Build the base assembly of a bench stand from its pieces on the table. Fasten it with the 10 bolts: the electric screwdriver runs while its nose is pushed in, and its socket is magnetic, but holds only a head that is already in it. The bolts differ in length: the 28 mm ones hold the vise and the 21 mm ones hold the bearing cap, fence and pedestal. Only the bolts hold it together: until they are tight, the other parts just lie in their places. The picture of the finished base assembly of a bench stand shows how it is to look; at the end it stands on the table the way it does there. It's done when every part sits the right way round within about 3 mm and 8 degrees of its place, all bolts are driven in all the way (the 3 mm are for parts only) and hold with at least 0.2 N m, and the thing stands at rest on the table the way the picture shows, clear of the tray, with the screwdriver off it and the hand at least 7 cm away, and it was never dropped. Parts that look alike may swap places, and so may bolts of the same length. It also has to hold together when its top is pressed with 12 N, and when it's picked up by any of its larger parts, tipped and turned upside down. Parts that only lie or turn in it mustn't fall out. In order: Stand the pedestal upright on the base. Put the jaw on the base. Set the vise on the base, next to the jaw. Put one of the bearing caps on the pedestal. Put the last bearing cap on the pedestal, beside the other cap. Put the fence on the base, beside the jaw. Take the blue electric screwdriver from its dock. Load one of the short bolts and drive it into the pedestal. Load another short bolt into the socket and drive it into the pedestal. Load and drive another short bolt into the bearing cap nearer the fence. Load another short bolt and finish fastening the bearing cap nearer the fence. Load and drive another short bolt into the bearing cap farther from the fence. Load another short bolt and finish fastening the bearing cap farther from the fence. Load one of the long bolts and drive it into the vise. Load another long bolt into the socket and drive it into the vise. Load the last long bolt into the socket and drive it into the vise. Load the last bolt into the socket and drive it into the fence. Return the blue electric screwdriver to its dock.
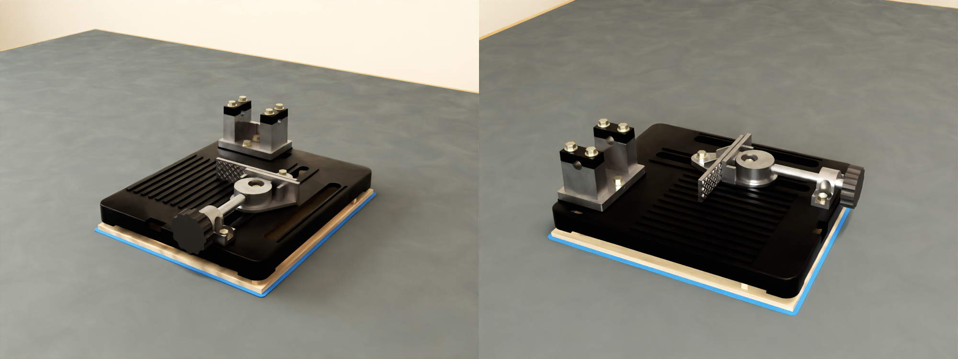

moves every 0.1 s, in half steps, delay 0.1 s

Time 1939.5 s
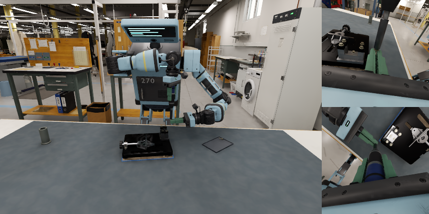C519 R516571482500600501444501417031e440526493 L515604482401512497497501600003e610592549

Re508558499
hold
hold
hold
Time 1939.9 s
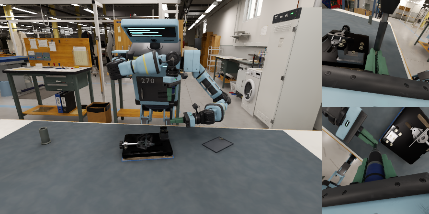C519 R516572482500600500444500417031e441534493 L515604482401512497497501600004e610593549

L500498500
hold
hold
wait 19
L500498500501500502514
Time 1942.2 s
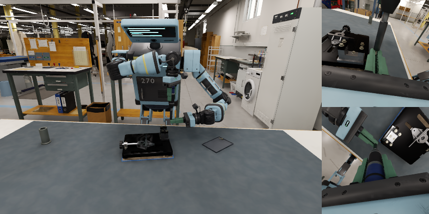C519 R516572481500600500444500417031e441533493 L515604482401511497497501600004e610593549

L500498500501500502509
hold
L500500500
R500496500 L509500501
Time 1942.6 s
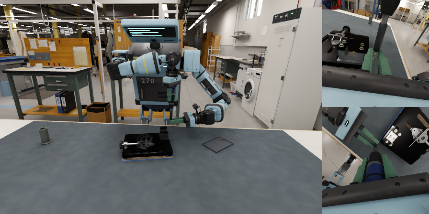C519 R516572481500600500444500417031e441534493 L515603481401511497497501600013e610593549

R500488500e498484501 L528496502
R495476497e494466500 L542488501512498492500
R491464490e490452501 L547476497531494478500
R478458476e479446500 L549476495545490469500
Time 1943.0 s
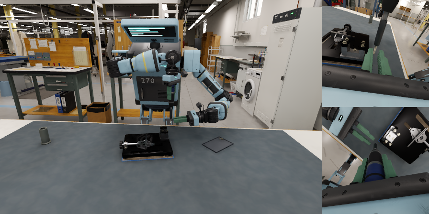C519 R515569481500600500444500417031e441530493 L521601482401515497496494600013e613590550

R462450460 L553484494552486465500
R447458446e462470500 L553498496554482464500
R439464435 L558498492554478464500
R434482431 L561506493554474464500
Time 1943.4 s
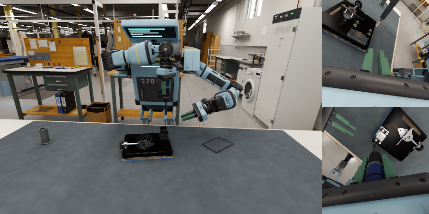C519 R506560472500600500444500417031e435521493 L533598480409541497479461590013e626572545

R433492429 L562508491549470463500
R433506429 L563512493547466462500
R433516429e469506502 L565514494545464463500
R436528432 L567516493543462463500
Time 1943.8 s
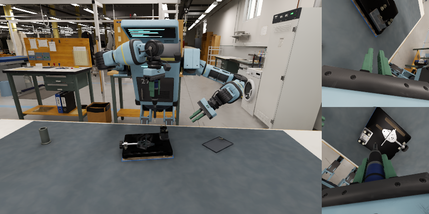C519 R492560456500600501444501417031e427521493 L546600479425566497447443563013e631559544

R442540437 L569518493538458463500
R452562448 L570524495537454463500
R468564464 L569520493532452462500
R481562481 L567522493530452461500
